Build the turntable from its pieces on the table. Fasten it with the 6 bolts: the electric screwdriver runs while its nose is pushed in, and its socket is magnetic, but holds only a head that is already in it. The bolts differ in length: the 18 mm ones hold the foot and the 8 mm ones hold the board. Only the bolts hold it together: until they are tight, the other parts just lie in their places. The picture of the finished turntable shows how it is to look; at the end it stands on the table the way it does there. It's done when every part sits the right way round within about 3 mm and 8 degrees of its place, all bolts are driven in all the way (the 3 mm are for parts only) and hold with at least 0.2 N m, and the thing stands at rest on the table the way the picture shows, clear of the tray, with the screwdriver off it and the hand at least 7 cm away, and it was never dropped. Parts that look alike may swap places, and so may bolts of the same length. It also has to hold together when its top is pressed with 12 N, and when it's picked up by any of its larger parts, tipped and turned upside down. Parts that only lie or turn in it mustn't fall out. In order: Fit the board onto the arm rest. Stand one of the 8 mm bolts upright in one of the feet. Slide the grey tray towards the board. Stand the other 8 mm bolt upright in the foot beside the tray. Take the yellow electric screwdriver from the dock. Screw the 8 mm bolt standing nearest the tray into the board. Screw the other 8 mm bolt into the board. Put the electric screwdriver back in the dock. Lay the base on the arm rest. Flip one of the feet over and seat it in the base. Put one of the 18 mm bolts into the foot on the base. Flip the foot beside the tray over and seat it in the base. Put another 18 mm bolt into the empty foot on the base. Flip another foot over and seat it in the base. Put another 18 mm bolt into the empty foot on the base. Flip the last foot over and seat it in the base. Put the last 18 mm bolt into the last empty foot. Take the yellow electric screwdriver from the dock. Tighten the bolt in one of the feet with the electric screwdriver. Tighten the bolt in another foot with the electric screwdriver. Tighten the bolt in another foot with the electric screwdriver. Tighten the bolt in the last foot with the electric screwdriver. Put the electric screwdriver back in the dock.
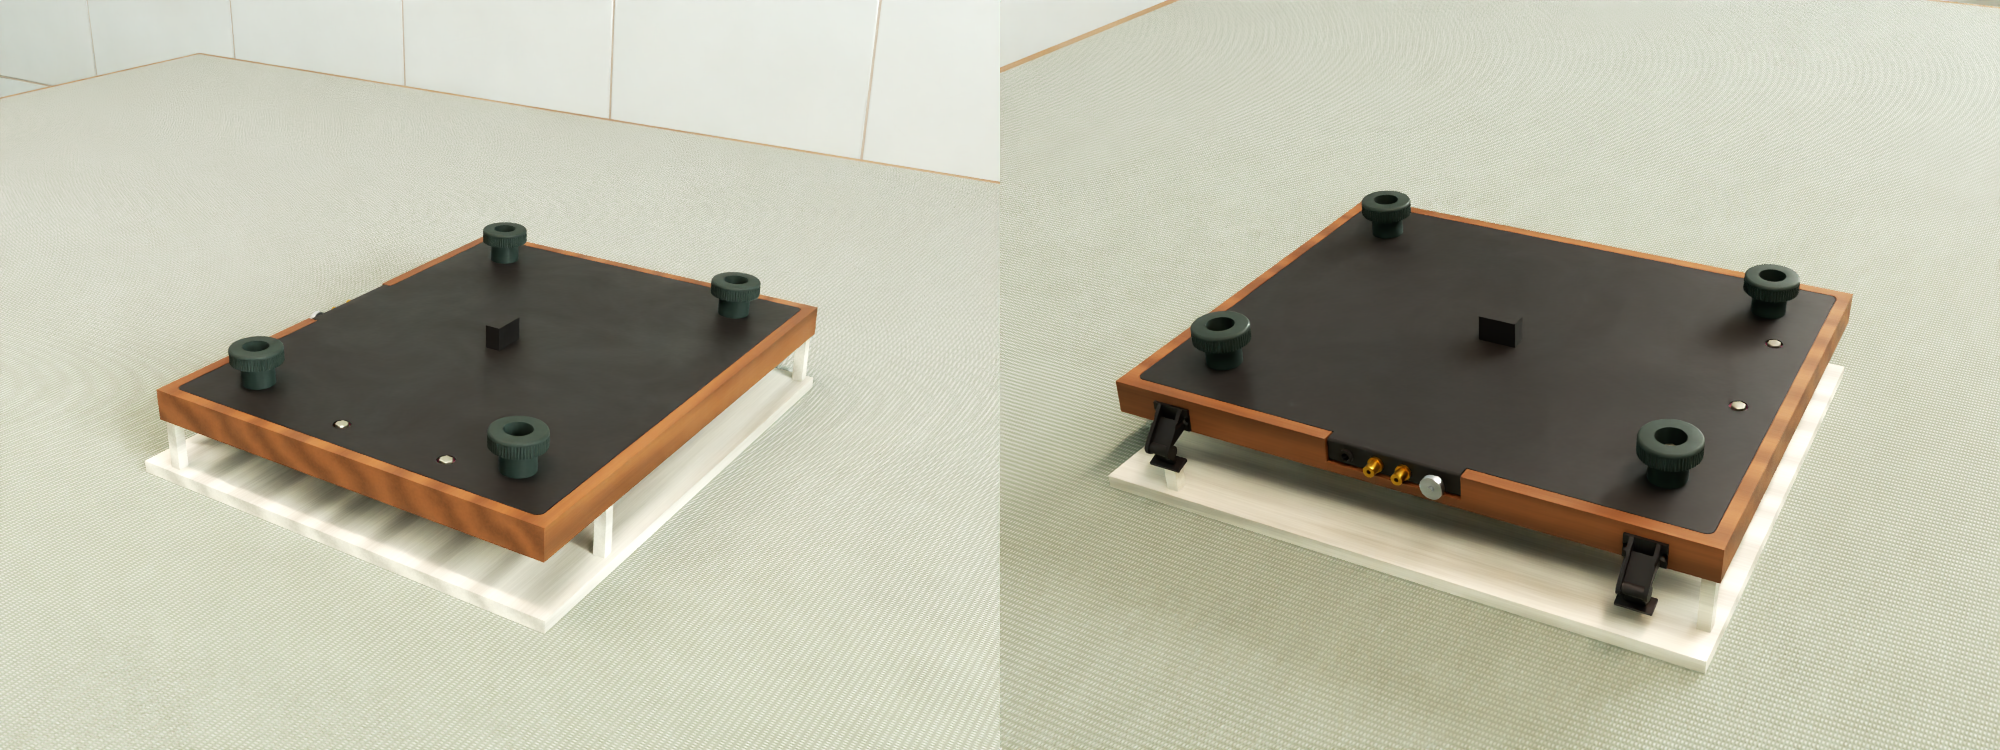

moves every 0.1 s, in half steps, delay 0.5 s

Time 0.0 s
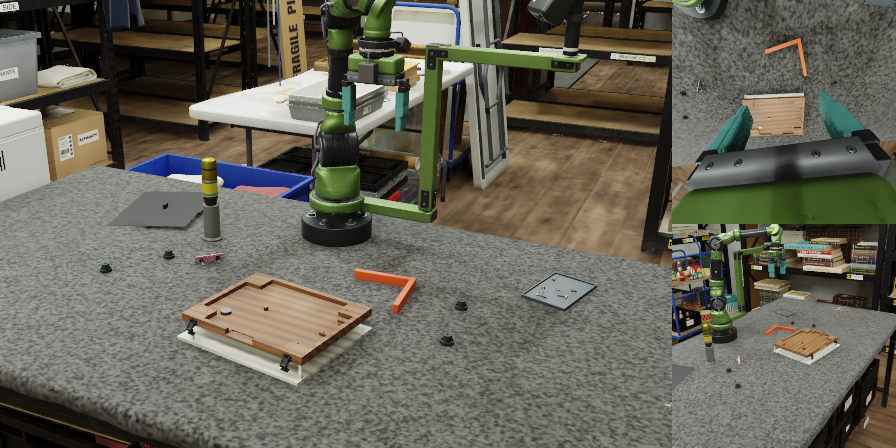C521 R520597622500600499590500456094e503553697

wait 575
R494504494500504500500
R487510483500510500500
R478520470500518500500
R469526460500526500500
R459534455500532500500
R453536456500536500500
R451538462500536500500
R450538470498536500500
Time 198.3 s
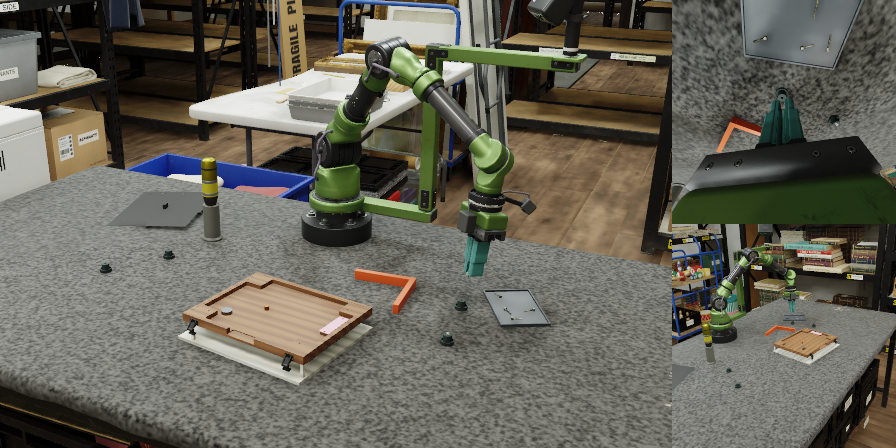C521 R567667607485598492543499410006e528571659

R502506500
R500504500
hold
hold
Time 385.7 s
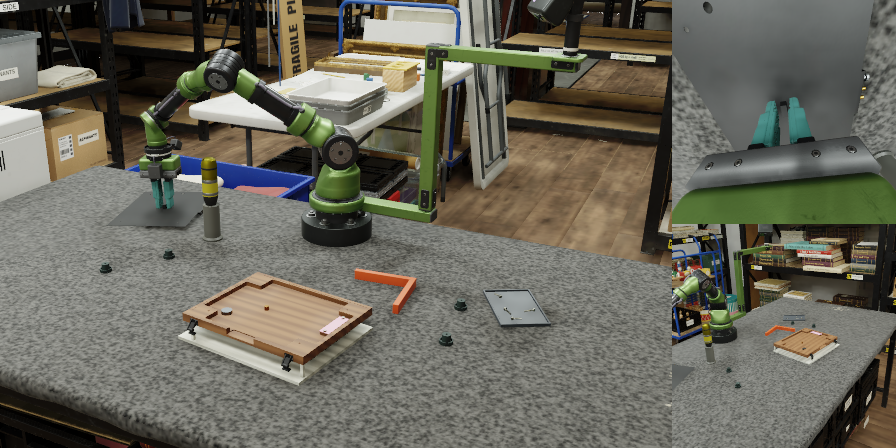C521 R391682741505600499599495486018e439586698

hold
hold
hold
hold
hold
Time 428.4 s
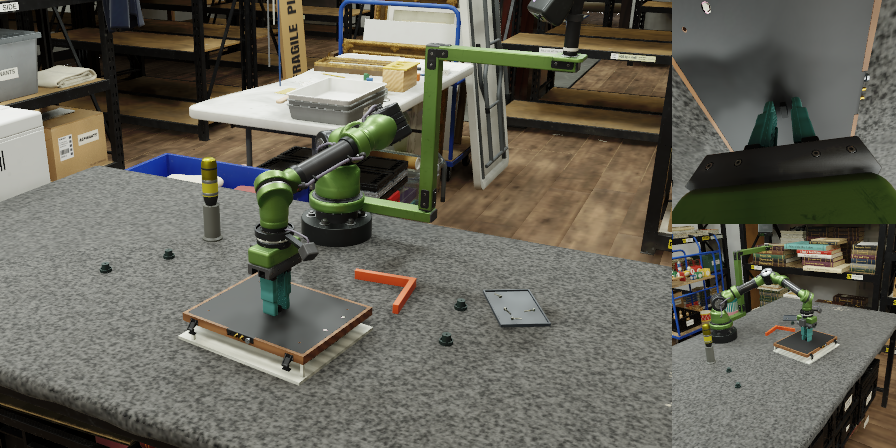C521 R475672579500600500444500417023e526600635

R536490499491500487500e513486513
R546494500489500483500
R558492500486502479500
R570492499482502475500e502454532
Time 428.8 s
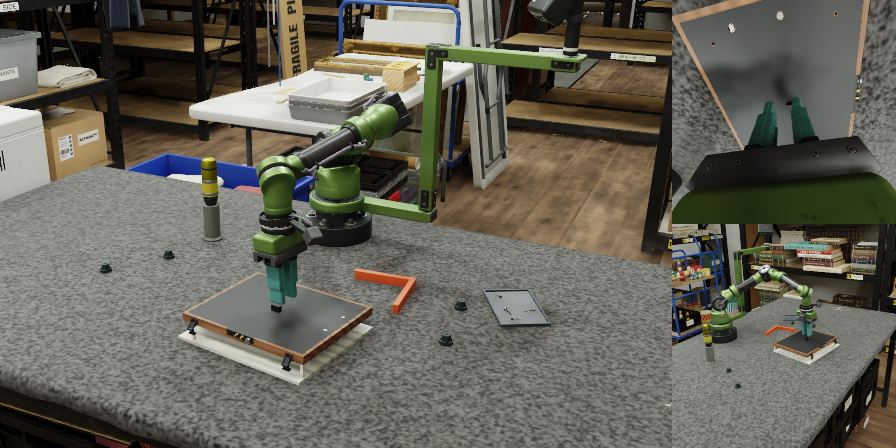C521 R481665579507600496444500417023e527594639

R578494500480500470500e489442539
R576494498480500470500e479444539
R566494497484502475500e475454532
R548498498487502481500e476464522
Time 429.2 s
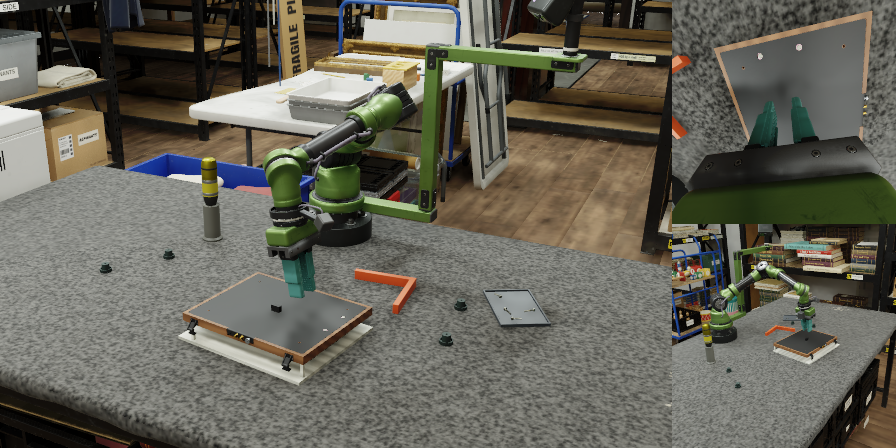C521 R490663579519597487443500418023e530590643

R538500499489500485500e477474516
R540500499489500485500e477476516
R552498498487500481500
R566500497484502477500
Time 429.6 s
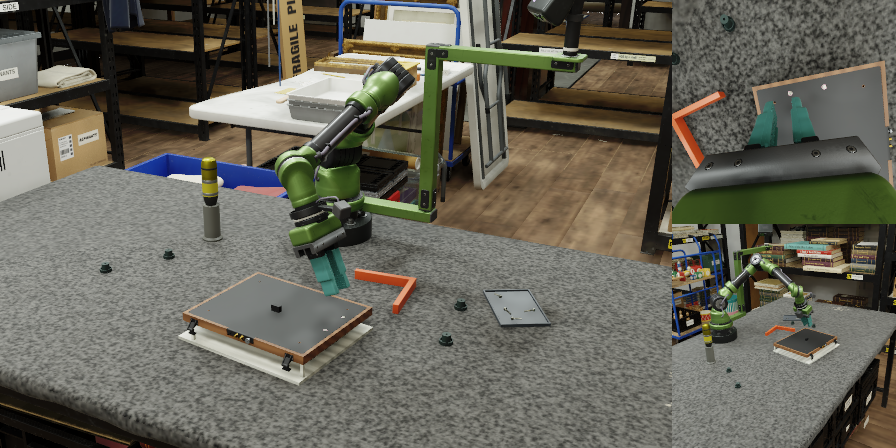C521 R506662579538589473443500418023e527578650

R578504498480502472517
R582508498478500470500
R580512498478500470500
R580520500478502470500
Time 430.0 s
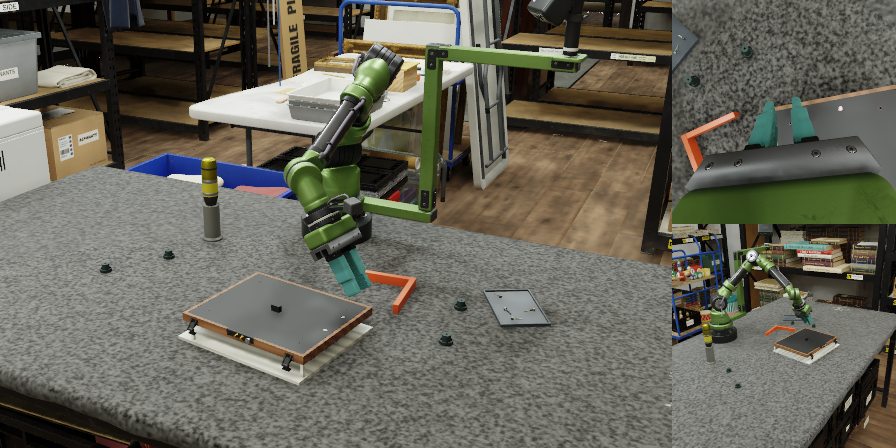C521 R516662578549580466442500418023e522574653

R570530499482502475500
R550536496487502481500
R533534494493500489500
R516528495496500496500
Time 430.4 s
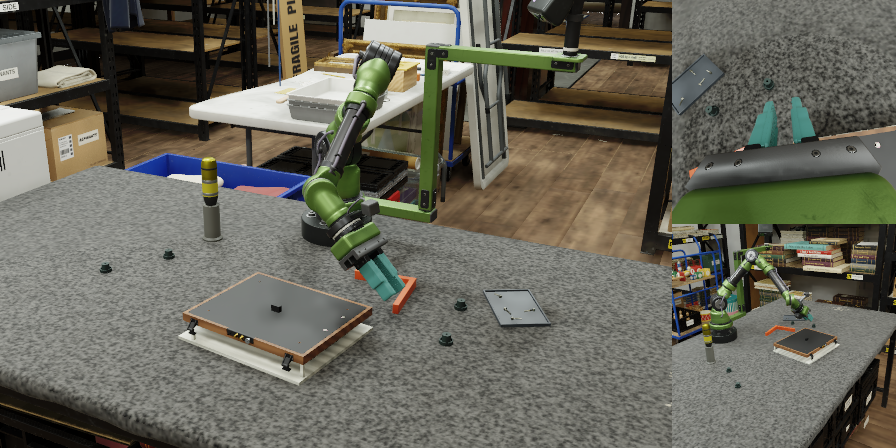C521 R533663578563562454442500419033e523574653

R508520497
R504512496
R502506496
hold
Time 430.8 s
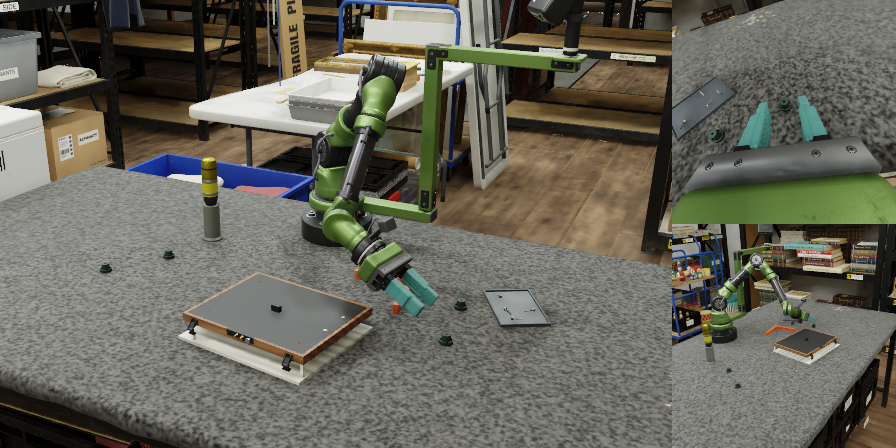C521 R545670577571548448441500419040e525580648

R500502500
R500502502
hold
hold
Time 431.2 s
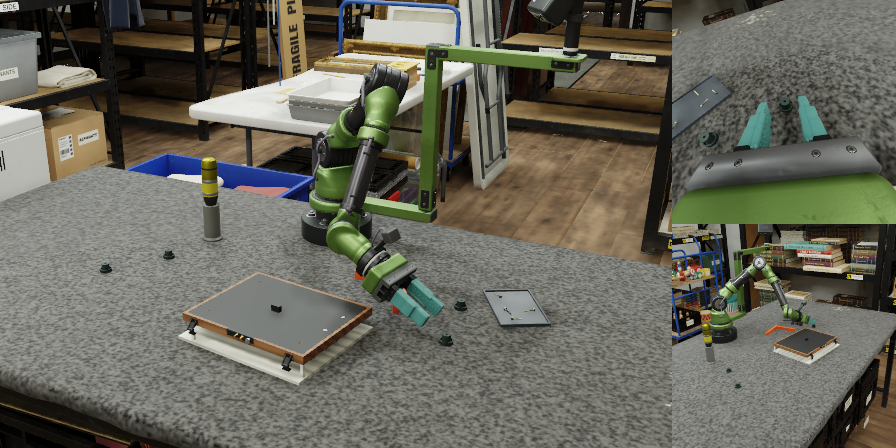C521 R546674576571547448441499419040e526583646

hold
hold
hold
hold
hold
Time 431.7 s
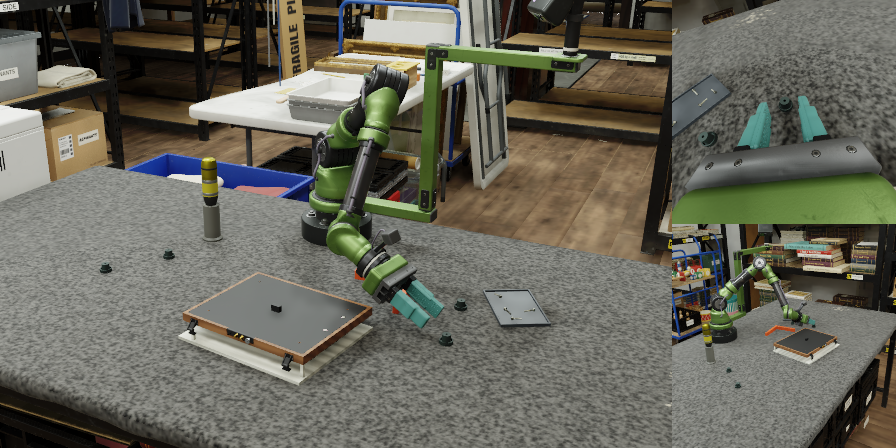C521 R546674576571547448441500419040e526583646

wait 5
R502502498500500500496
R511510493
R521520486
R525524482500500500506
R525522484
R517518487
R511514493
R506510494
R504508496
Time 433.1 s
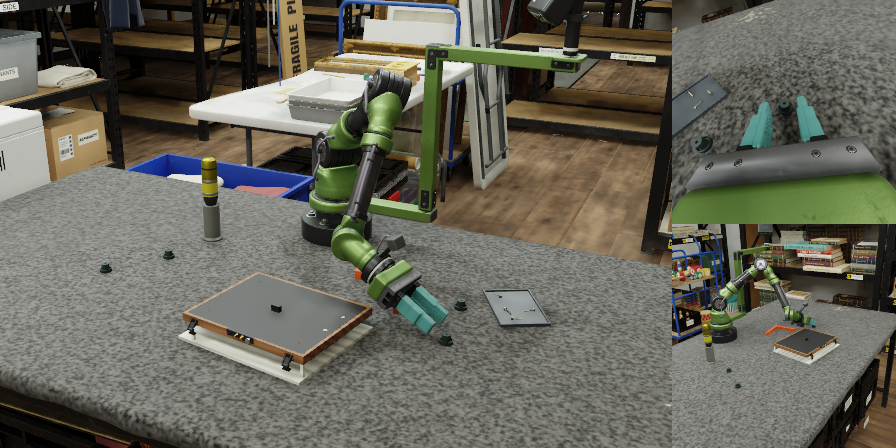C521 R550677574571547448441500419036e528586644

R502504498
hold
R500500500500500500464
hold
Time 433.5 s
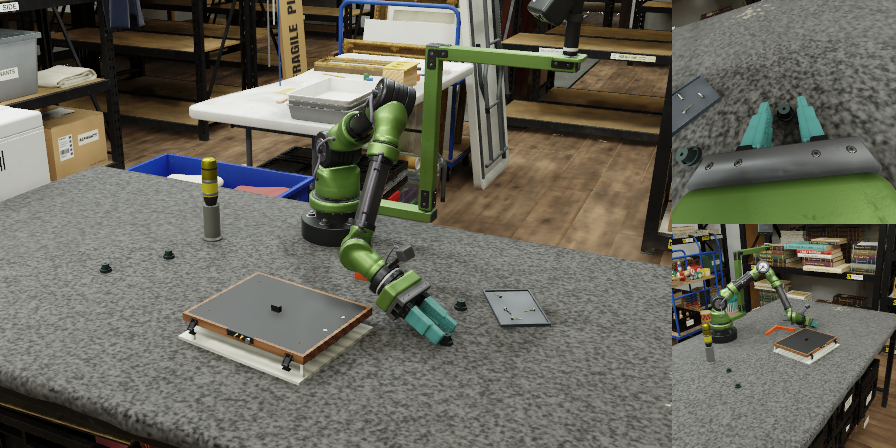C521 R553681572571547448441500419036e529589642

hold
hold
hold
hold
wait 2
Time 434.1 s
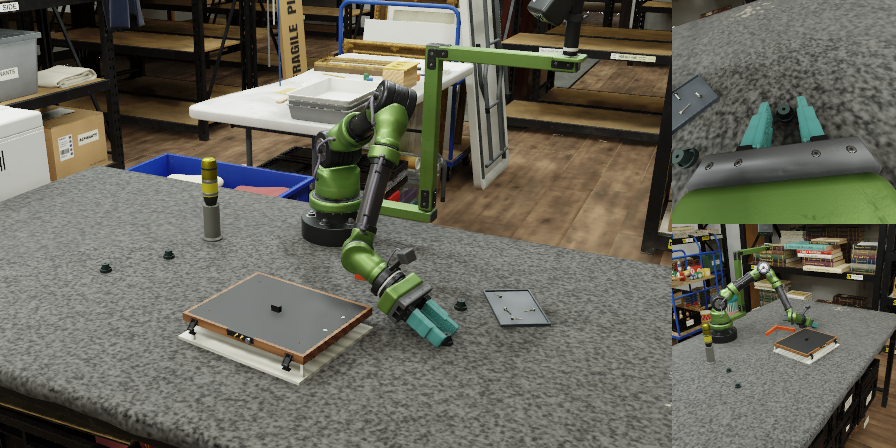C521 R553681571571547448441500419033e529590642

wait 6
R502500500502500502500
R502494500505500508500e497484510
R504488502511498515500e492470519
R502484502516498521500e488460525
R502482502520496528500e488462525
R500486504520490530500e489472519
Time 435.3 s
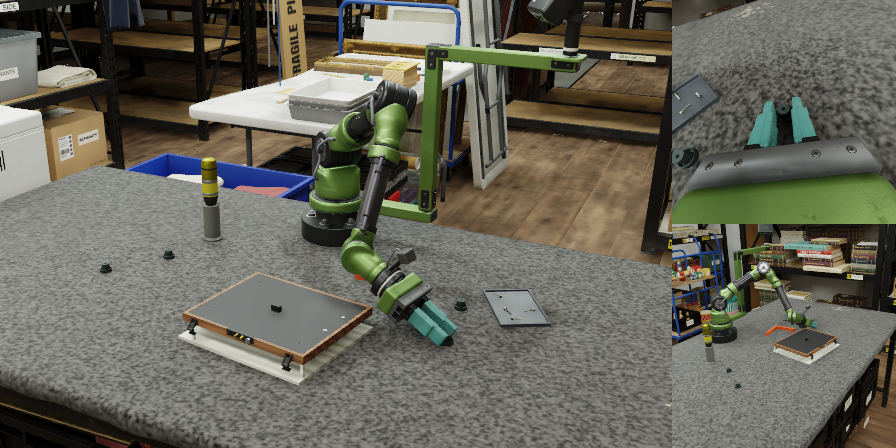C521 R553681571571548448441500419024e529590642

R500494506518484527500e491484509
R497500508516482527500e496494504
R497500510516482527500
R497502510514482527500e514504503
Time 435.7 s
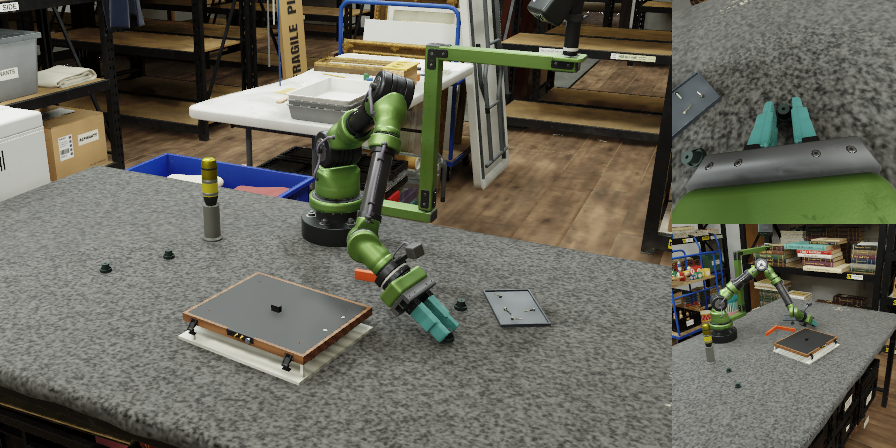C521 R553679572565561454442500419024e527582647

R497504512514480527500e512506501
R497502512512480529500e512508499
R497502512512480529500e514508499
R497502512510482529500e514510499
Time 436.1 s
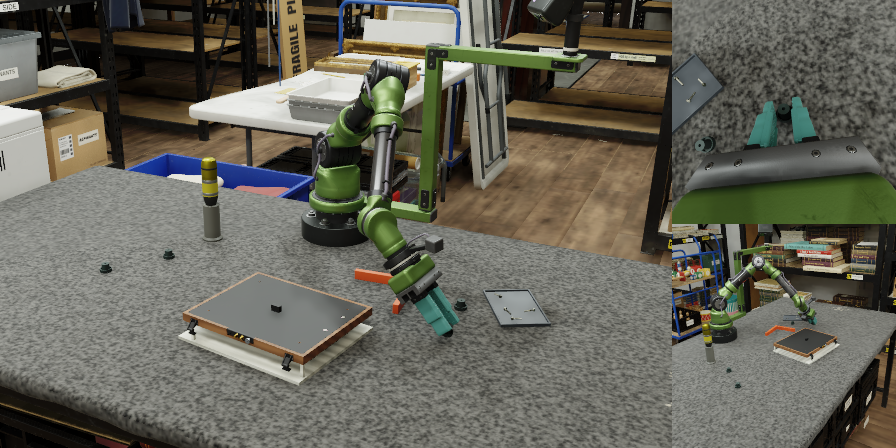C521 R553677573554578469452499412024e527580648

R497502512510482531500e516510499
R497502512508480531500
R497502512508480531500e518512499
R497502512506480531500e514512499
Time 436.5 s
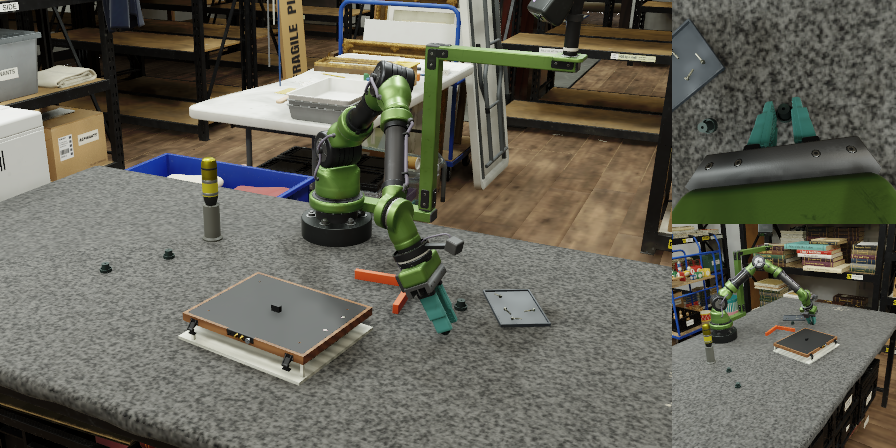C521 R553677575540590484465499406024e530582648

R497504510506480531500e514512499
R497504512504480530500
R495504512502482530500e520512504
R495502512502482532500e516510503
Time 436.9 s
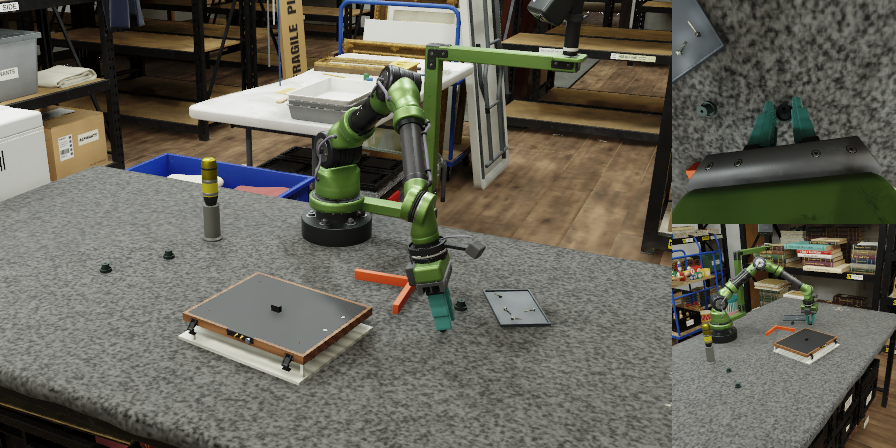C521 R552678578520598495479499402024e534584648

R497504512502482532500
R497506510500484532500e520516502
R498508506500488532500e512518495
R496510502498494530500e511524491
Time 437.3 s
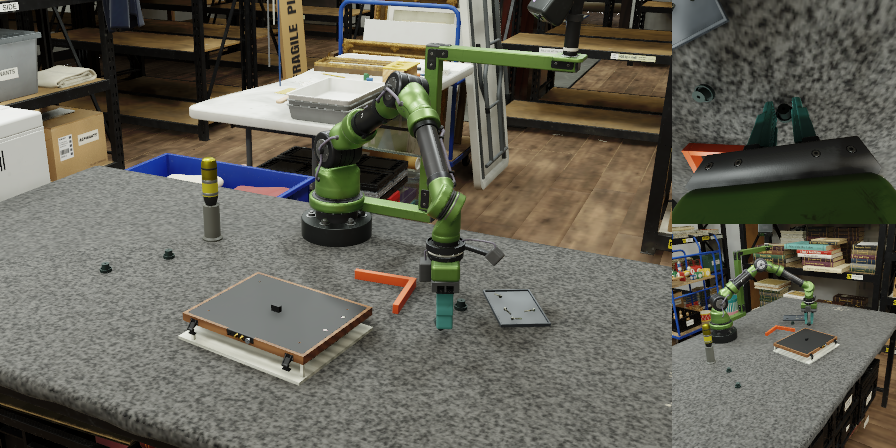C521 R551678580498600499493499400024e537587649

R498510500498498526500e513526491
R500510500499500518500
R500506500499500512500e504516494
R498504500499500508500
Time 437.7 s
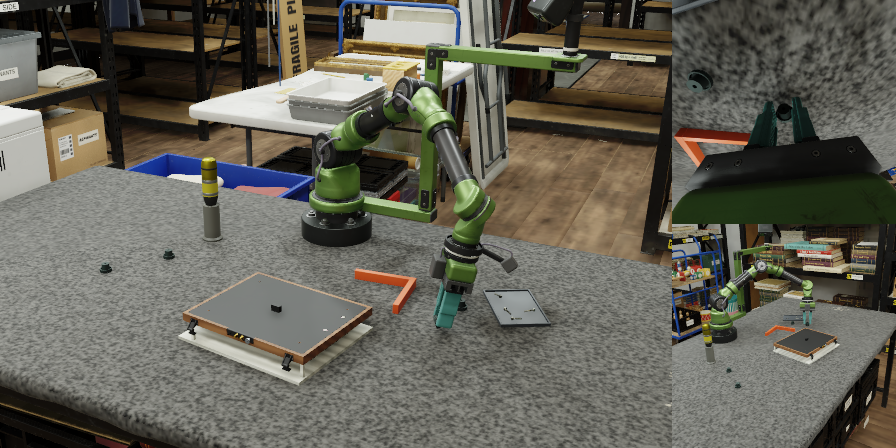C521 R551679582475597498505499400024e541590648

R498502500500500504500
R500502500500500502500e494502496
R500500500500500502516
hold
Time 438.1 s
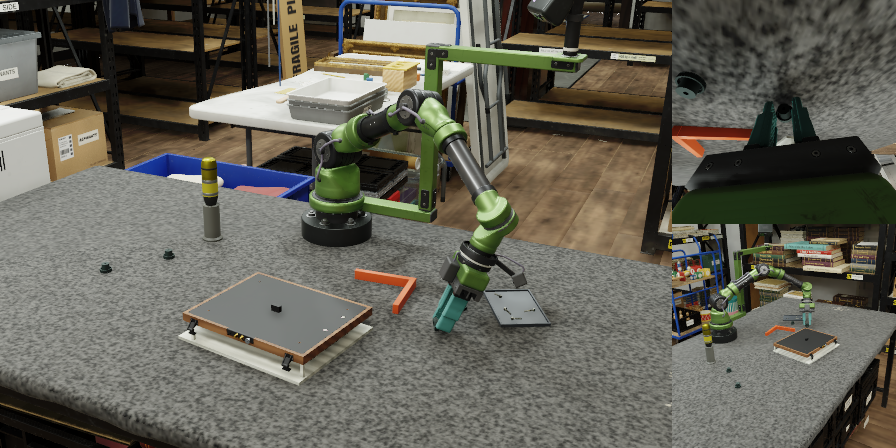C521 R551681582459591497507500400024e543595647

hold
hold
hold
hold
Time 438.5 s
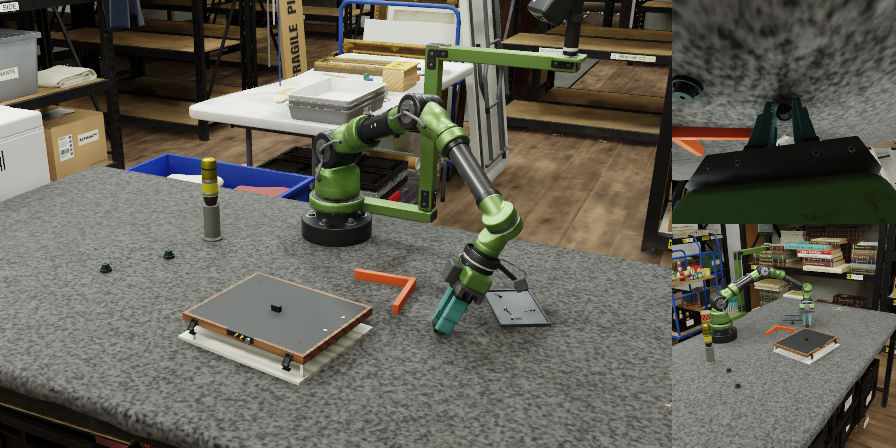C521 R550682582456590496507499400024e543596646

hold
hold
hold
hold
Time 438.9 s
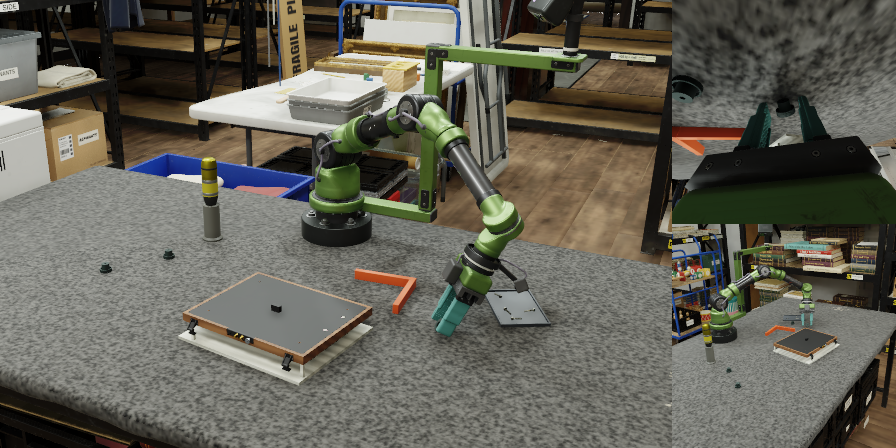C521 R550682582456590496507499400040e543596646

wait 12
R500500500500496494500e482488495
R500498498501490484500
R500496496504486474500e443464488
R500496494504484470503e431466483
R498496494505486466500
R500496496507490464500
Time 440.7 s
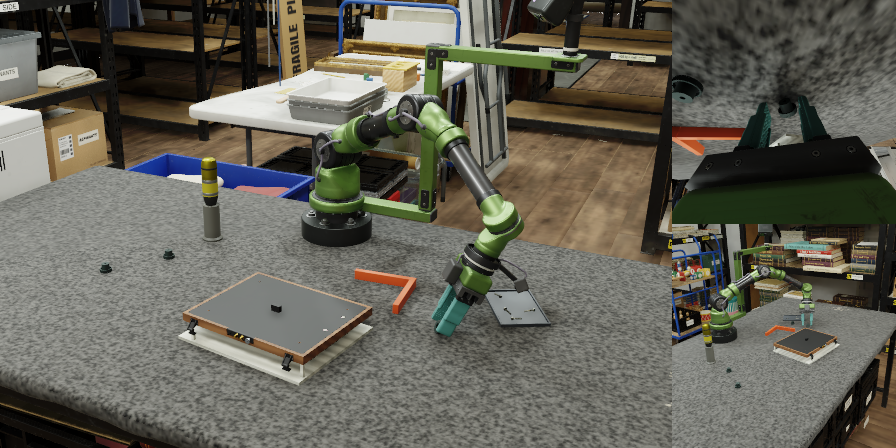C521 R550682582457590496508499400040e541595646

R500496500507494462500
R502498500507498462496
R502500500509500463500
R502500500509500463500
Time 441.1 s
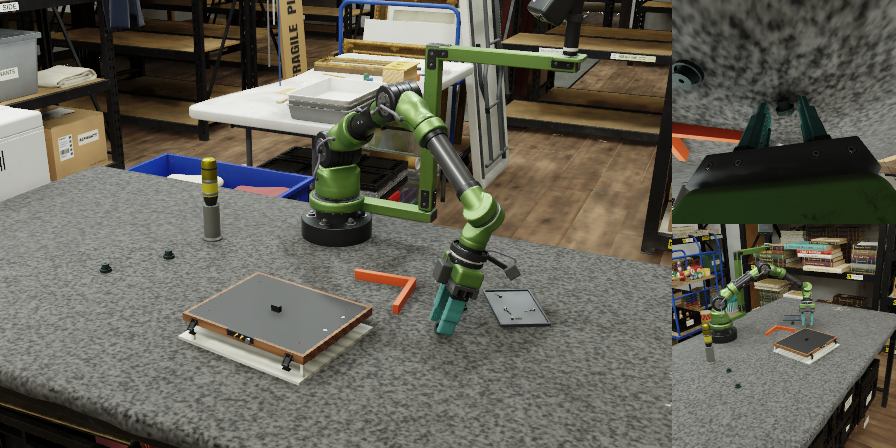C521 R550681581477597495519499402040e529588643

R502500500509500463505
R500500502509500463500
R500500502509500463500
R502498500509500463500
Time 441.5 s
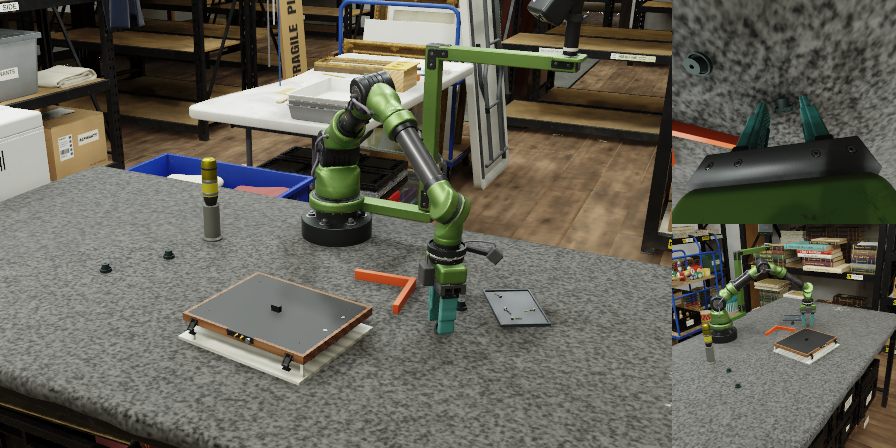C521 R550681581501600499521499402043e519585642

R502500500509500463500
R500500500507500462500
R500500500507500464500
R500502500508500469500
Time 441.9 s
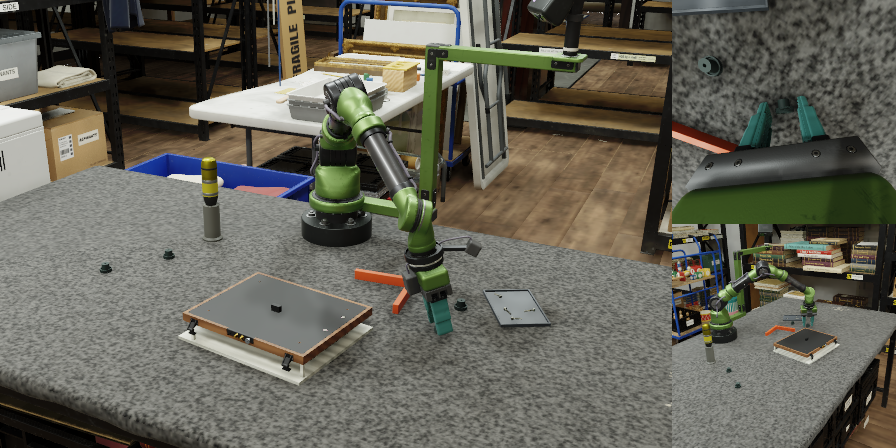C521 R551681581532595506521499402038e502587638

R500504500506500474500
R500504500503500482500
R502504500503500490500
R502504500502500494500
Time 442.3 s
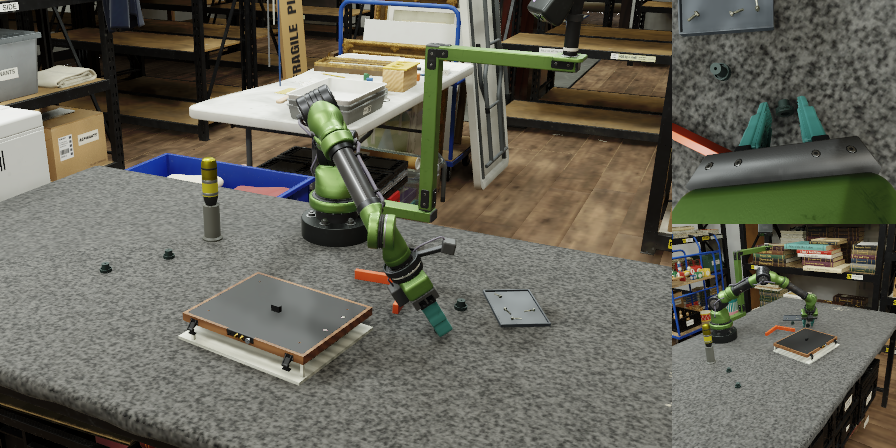C521 R551681581556582511521499402038e490594635

R500502500500500496500
R500500500500500496500
hold
hold
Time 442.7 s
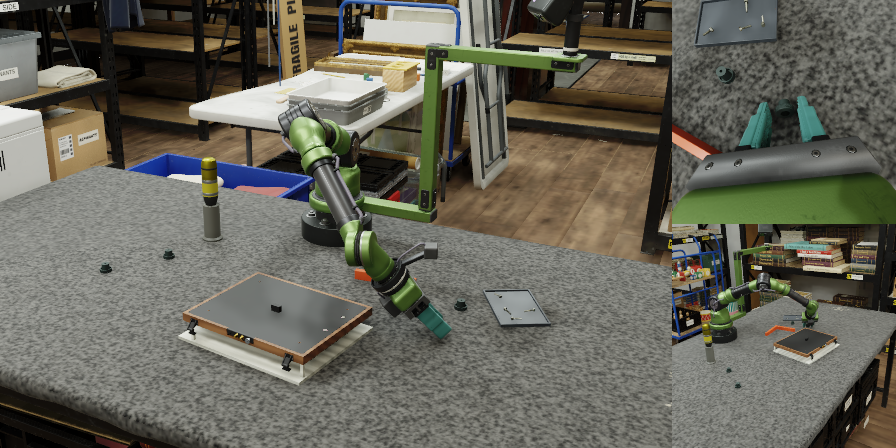C521 R551682581567573514521500402038e484599634

R500500500500500500462
hold
hold
hold
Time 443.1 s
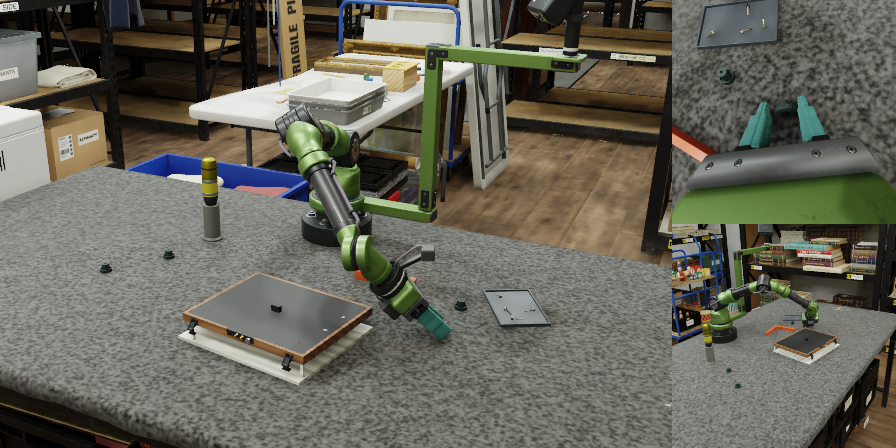C521 R551682581569571515521500402038e483601633

hold
hold
hold
hold
hold
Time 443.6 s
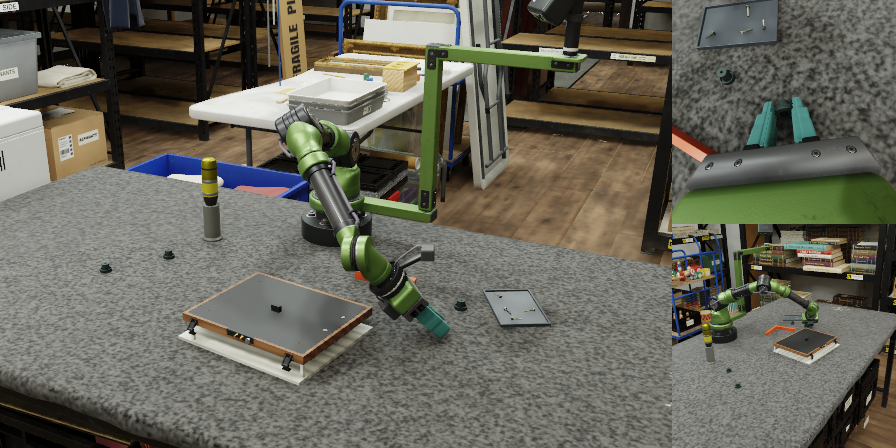C521 R551682581569571515521500402024e483601633

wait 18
R500486500500500502500
R498468500
R488452497497494508500e505470512
R478442496497486516500
R468442498494482524500
R462450499492480527500
R462464499490478527500
R462474499490476527500
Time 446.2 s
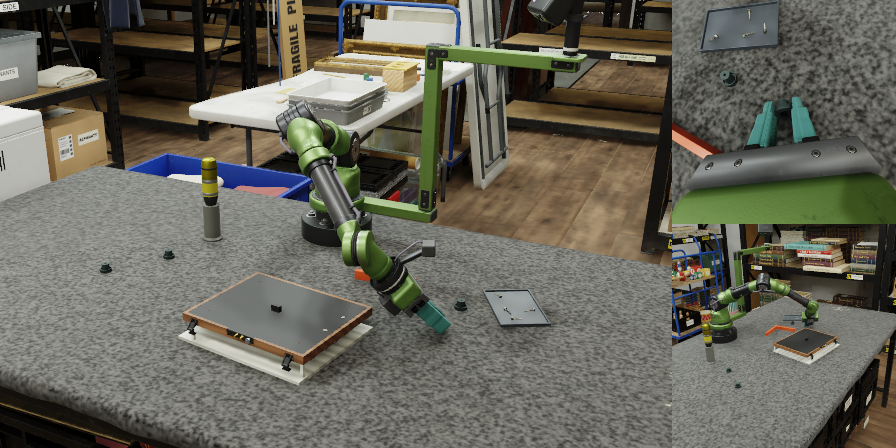C521 R551678582568572515522500402024e484597635

R462482499488476527500
R464486499488478527500
R462492499486478525500
R462494497484478525500
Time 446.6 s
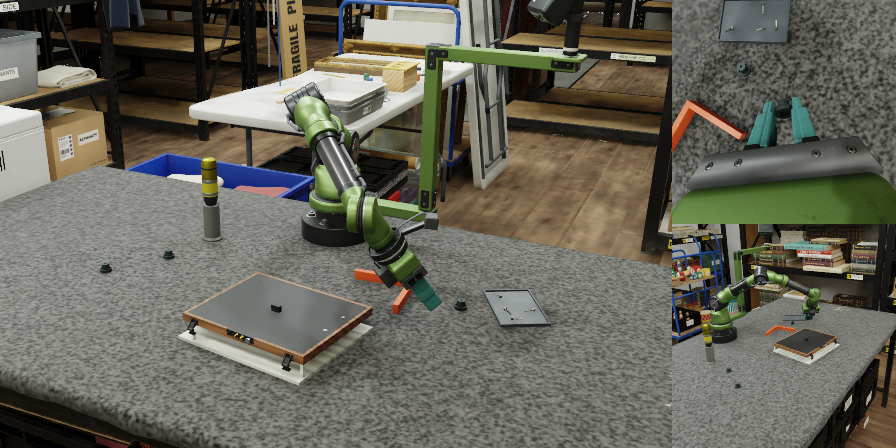C521 R544666581552583518534499406024e489588638

R466498497486480521500
R474498500489482517500
R476498500487484517500
R474498500487484517500
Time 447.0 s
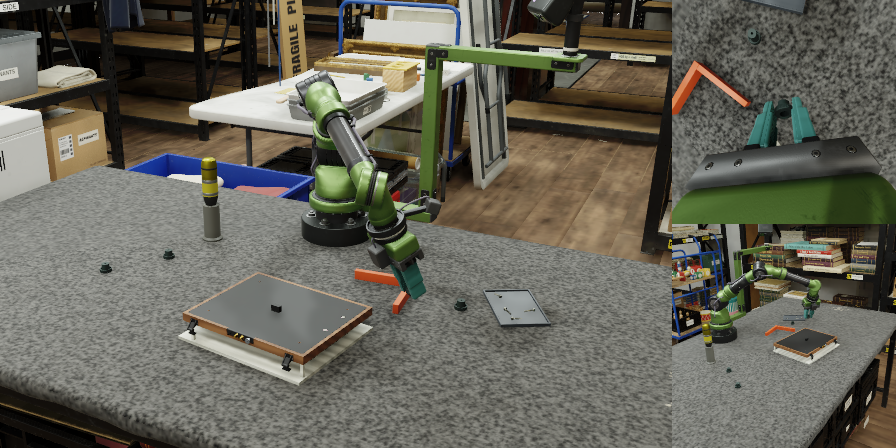C521 R536662581531593518550500413024e494584641

R468498500485482519500
R464500499480478521500
R464500501478478520500
R464500503478478520500
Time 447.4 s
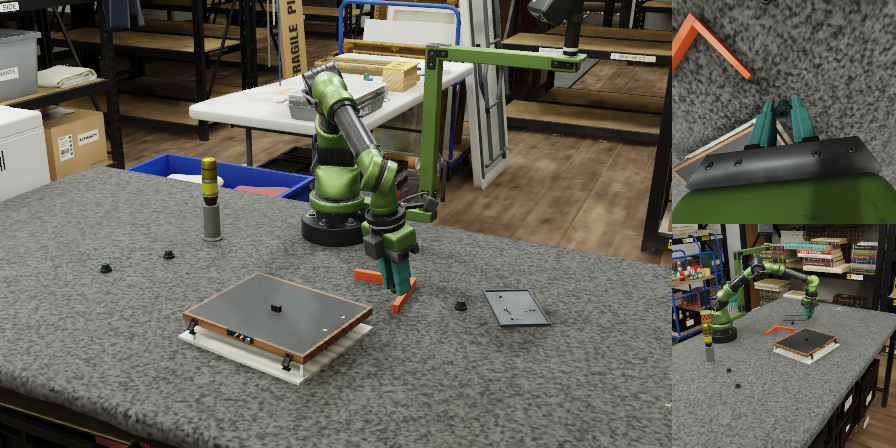C521 R529661580515598511562500422024e496580644

R462500501477478518500e494472532
R462502499477478518500
R462502499477478516500
R464504499477478516500
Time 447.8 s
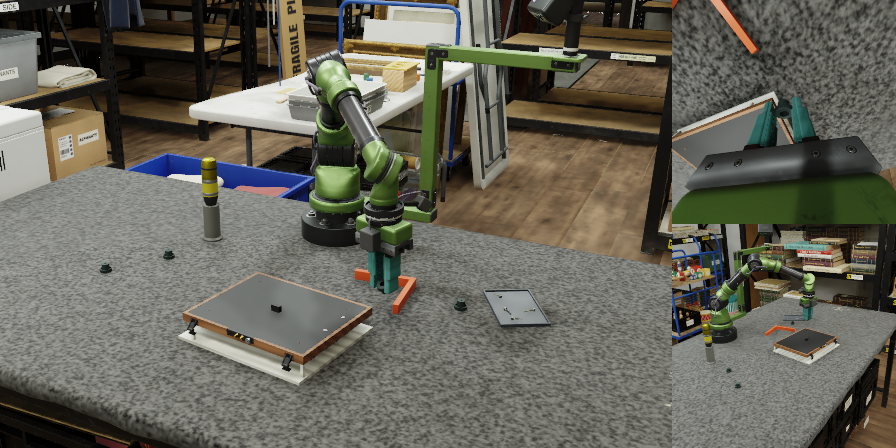C521 R522661580499600499573500432024e497574649

R468512500479482512500
R476522500483486509500
R486526501490492505500
R494522502
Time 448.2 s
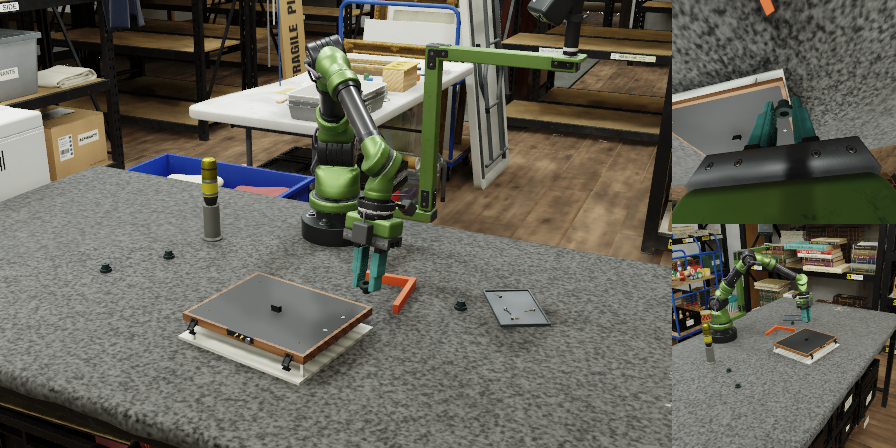C521 R514661581487597481583500445024e496568656

R500516500
R502510500
R500506500
R498504500
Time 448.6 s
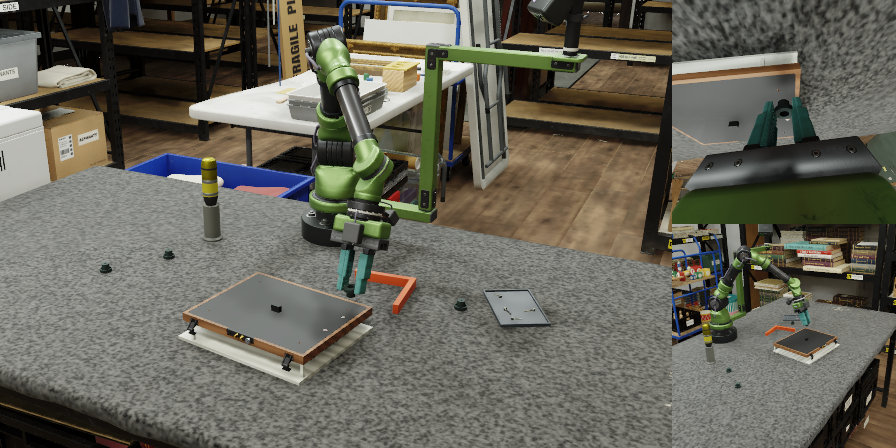C521 R508664580483593467589500455024e497566660

hold
hold
hold
hold
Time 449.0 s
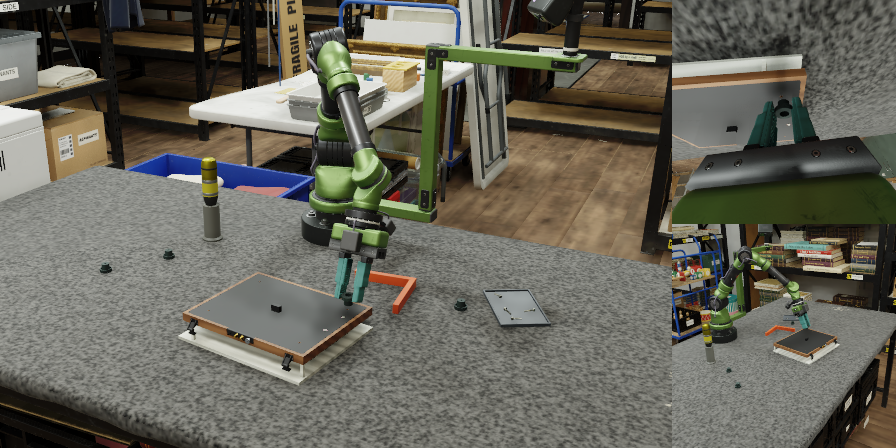C521 R508668581482592465590500456024e497567658

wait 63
R500502500
R500504502500500498500
R500506504
R500506502
R500506500
R500504500
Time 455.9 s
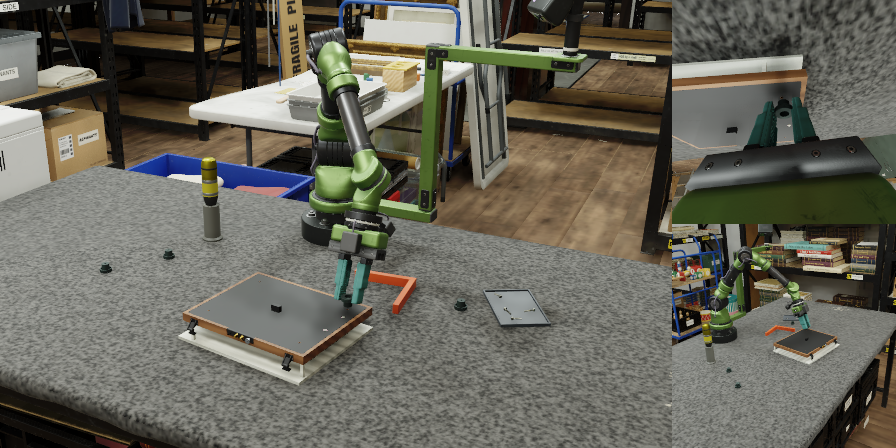C521 R507668580482592465590500456024e497567658

R500502500
R500502500
R500502500
R500502500
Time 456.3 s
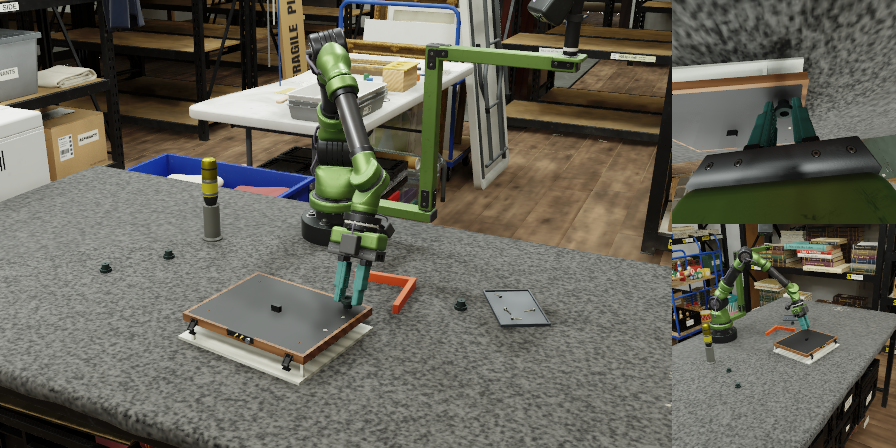C521 R507669581483592465590500456024e497567658

hold
hold
hold
hold
